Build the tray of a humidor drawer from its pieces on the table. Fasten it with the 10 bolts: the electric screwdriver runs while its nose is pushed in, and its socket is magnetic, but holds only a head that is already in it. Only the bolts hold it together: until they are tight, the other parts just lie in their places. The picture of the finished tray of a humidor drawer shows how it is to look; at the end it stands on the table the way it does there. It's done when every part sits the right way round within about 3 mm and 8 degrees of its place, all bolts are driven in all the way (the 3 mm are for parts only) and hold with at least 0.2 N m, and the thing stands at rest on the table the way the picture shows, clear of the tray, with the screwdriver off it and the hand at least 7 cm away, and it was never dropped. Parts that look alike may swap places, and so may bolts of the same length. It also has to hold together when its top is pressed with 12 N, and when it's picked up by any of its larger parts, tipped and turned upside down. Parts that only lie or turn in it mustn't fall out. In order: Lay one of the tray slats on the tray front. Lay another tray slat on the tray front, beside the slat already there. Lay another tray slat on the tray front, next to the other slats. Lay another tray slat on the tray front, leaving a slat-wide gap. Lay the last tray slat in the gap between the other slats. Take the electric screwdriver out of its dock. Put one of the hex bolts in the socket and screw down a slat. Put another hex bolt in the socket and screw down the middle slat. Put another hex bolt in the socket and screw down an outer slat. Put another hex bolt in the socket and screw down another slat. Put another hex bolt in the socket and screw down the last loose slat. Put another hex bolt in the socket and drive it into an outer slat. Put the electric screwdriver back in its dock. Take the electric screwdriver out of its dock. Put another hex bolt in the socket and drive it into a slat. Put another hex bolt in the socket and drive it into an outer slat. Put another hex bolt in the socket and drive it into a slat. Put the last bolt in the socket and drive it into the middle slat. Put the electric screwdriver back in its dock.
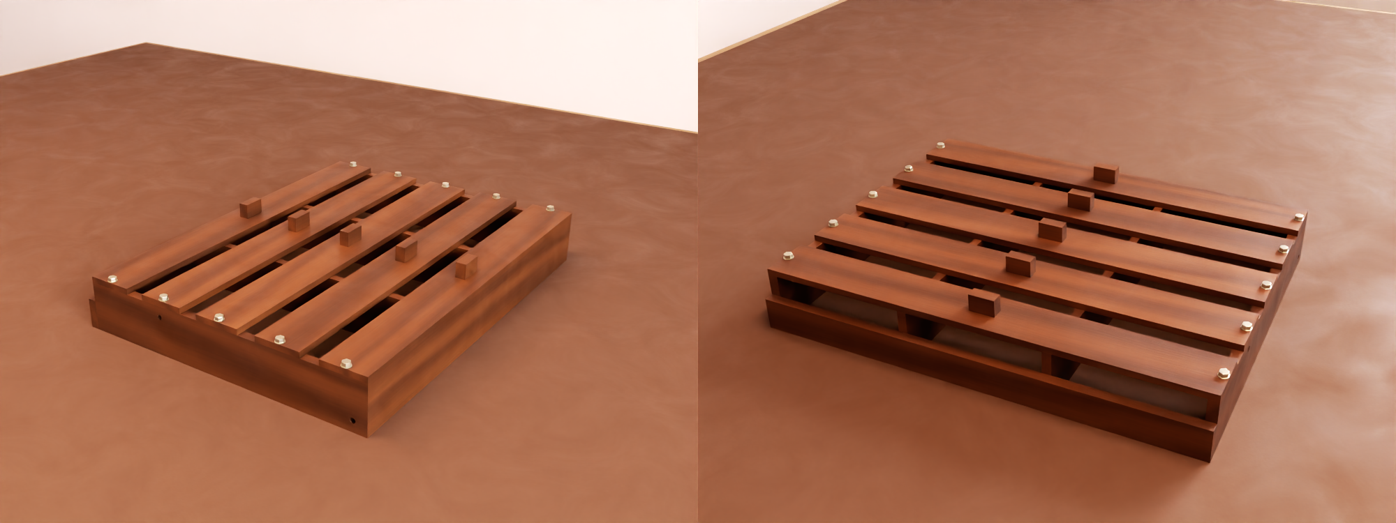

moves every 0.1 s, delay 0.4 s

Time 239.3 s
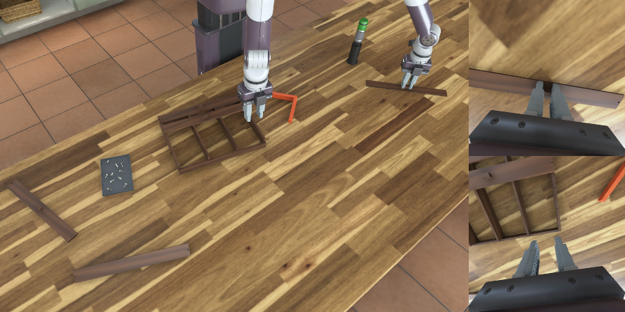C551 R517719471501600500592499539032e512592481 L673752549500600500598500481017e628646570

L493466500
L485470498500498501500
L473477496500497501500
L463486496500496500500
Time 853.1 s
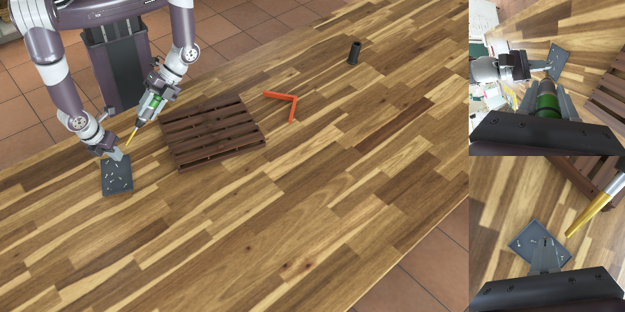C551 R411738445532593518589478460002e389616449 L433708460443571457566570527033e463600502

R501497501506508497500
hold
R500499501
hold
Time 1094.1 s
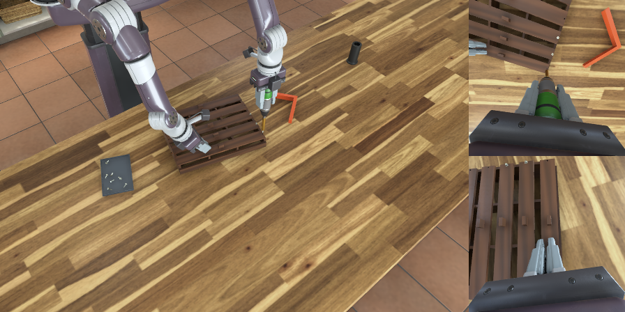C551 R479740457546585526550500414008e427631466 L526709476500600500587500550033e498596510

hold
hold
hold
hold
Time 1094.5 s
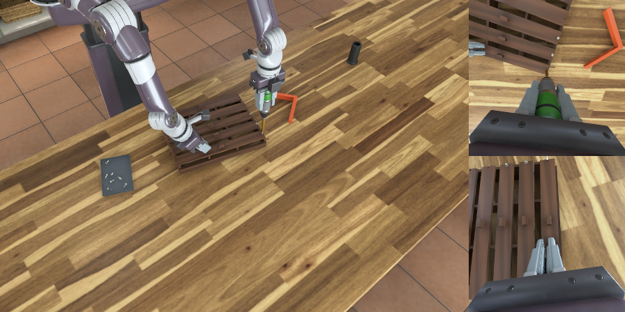C551 R479740457546585526550500414008e427631466 L526710476500600500586500550033e498598509

hold
hold
hold
hold
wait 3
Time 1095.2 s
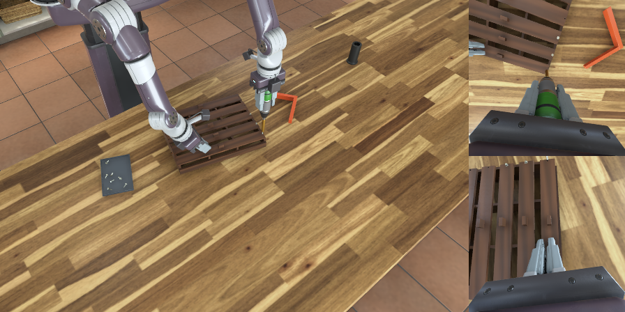C551 R479740457546585527550500414008e427631466 L526710476500600500586500550033e498598509

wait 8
L498500501
L498503501
L498502501
L498500501
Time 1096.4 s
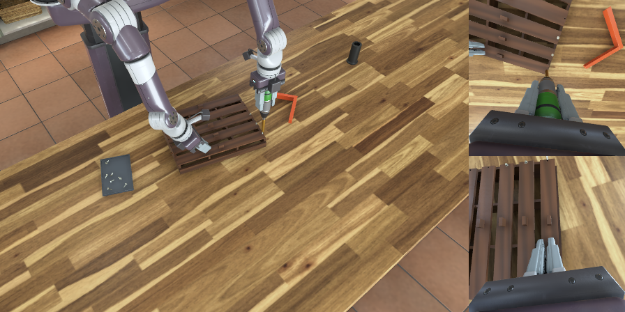C551 R479740457546585527550500414008e427631466 L526710476500600500586500550033e498598509

L499499501
L500498501
L501498501
hold
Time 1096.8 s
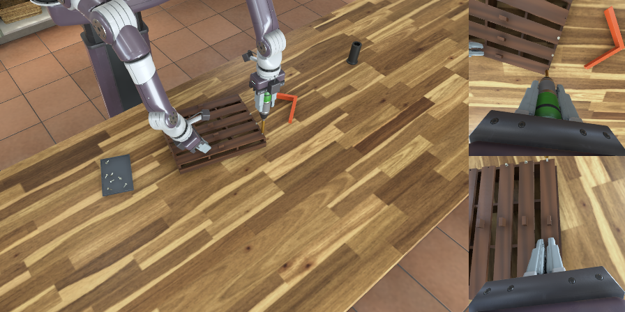C551 R479740457546585526550500414008e427631466 L525712476500600500586500550033e499599509

L500498502
hold
hold
hold
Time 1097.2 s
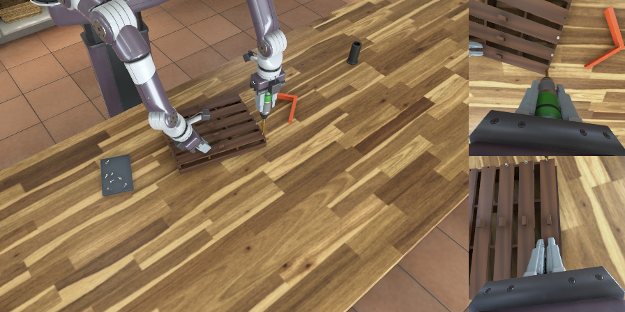C551 R479740457546585526550500414008e427631466 L526712476499600500587501550033e499599509

hold
hold
hold
hold
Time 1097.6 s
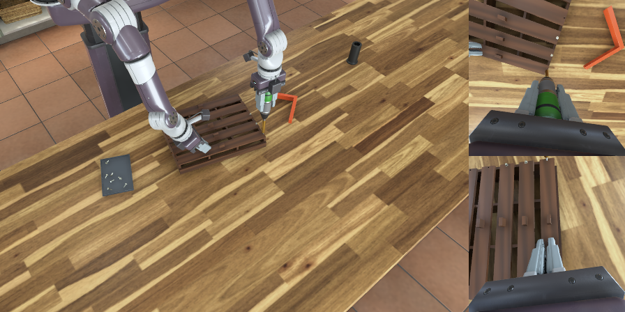C551 R479740457546585527550500414008e427631466 L526712477500600500586500550033e499599510

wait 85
R499499500
R499500499500499499500 L498498500
R498500498 L498498499
R499501499
R499502500
R499502501
hold
L499499501
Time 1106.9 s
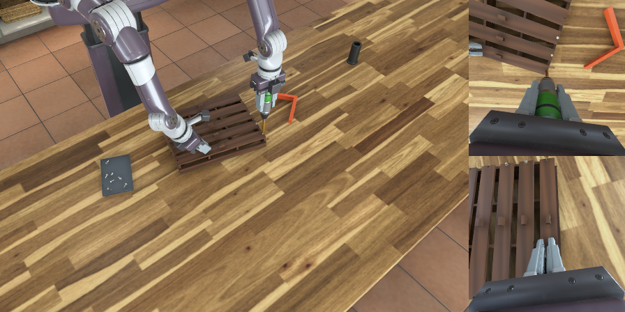C551 R479741457546585527551500414008e427632465 L526712476500600500586500550033e499599509

L499500501
L499500501
L499500501
hold
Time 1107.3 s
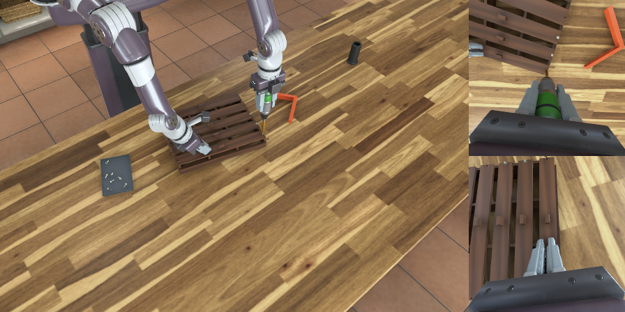C551 R479741456546585527551500414008e426633465 L526712476500600500586500550033e499599509

L498500501
hold
hold
hold
hold
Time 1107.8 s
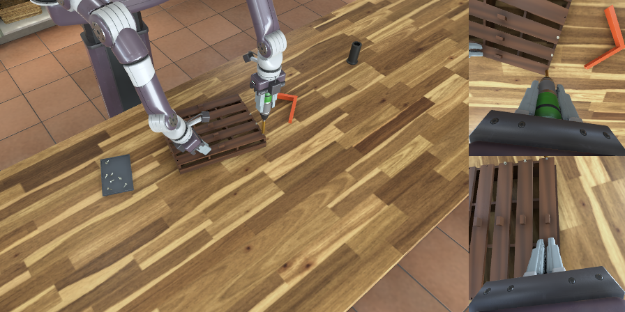C551 R479741456546585527551500414008e426633465 L526713476500600500586500550033e499600509

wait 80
R500498501 L498498500
R500496501 L499496500
R499494501
R498494501
hold
L499497501
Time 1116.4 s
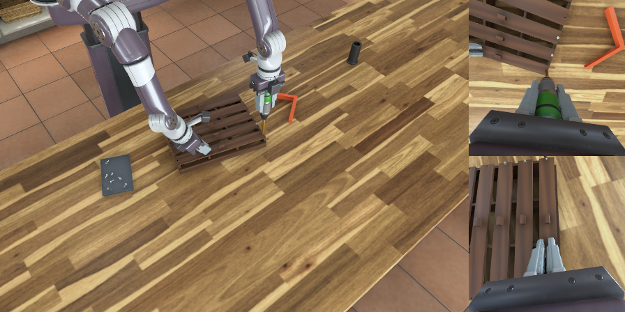C551 R479741456546585527551500414008e426633465 L526713476500600500586500550033e499600509

L499498502
hold
hold
hold
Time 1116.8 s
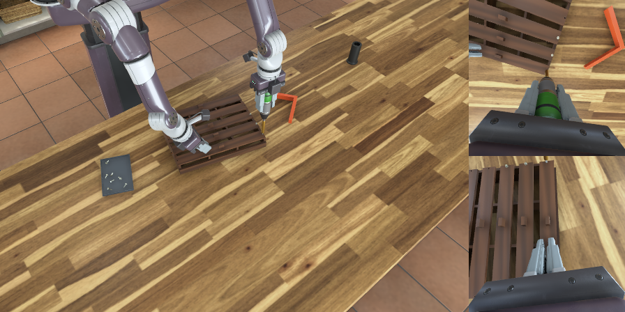C551 R479740456546585527551500414008e427631465 L526712476500600500587500550033e499599509

hold
hold
hold
hold
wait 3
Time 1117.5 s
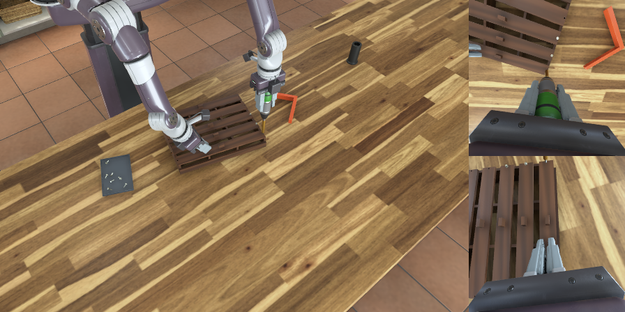C551 R479740456546585527551500414008e427631465 L526712477500600500586500550033e499599509

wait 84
R499500501
R499501500 L498497500
R498502500
R498503501
R498503501 L499498500
R498502501
R498502500
L500500501
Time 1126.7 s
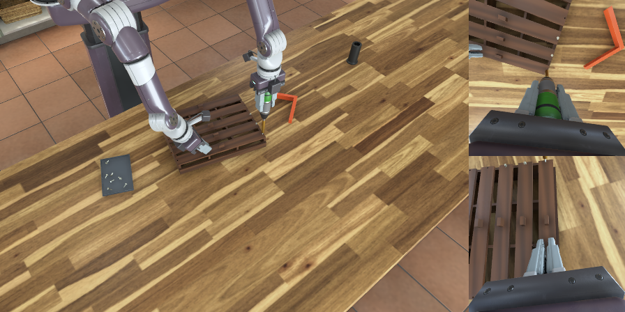C551 R479740456546585527551500414008e427632465 L526712476500600500586500550033e499599509

hold
L499500500
L499500500
hold
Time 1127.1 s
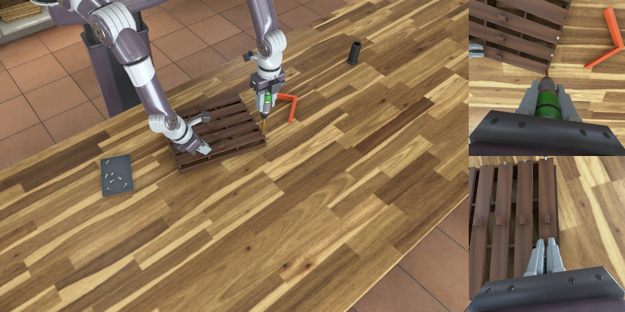C551 R479741456546584527551500414009e426633465 L526712476500600500586500550033e499599509

hold
hold
hold
hold
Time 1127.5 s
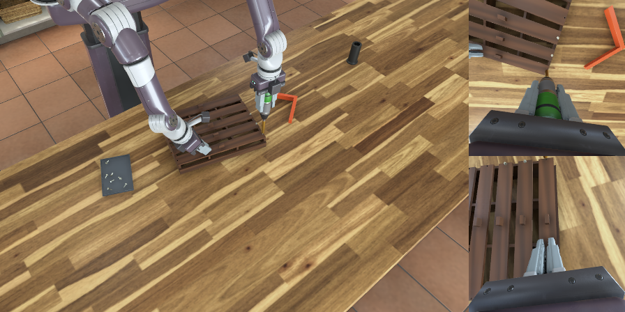C551 R479741456546584527551500414009e426633465 L526713476500600500587500550033e499600509

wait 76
R498500500 L499498500
R498498500 L498497500
R499496500
R499494501
R499494501 L499497501
hold
L500498501
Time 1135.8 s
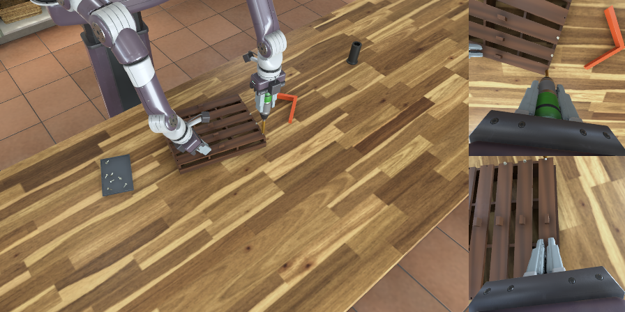C551 R479741456546584527551500414008e426633465 L526713476500600500586500550033e499600509

hold
L499498501
hold
hold
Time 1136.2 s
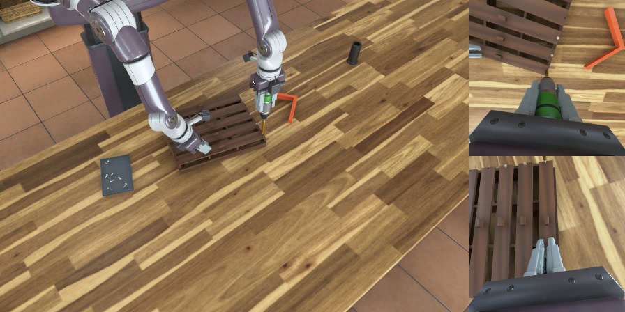C551 R479739456546585527551500414008e427631465 L526712476500600500587500550033e499599509

hold
hold
hold
hold
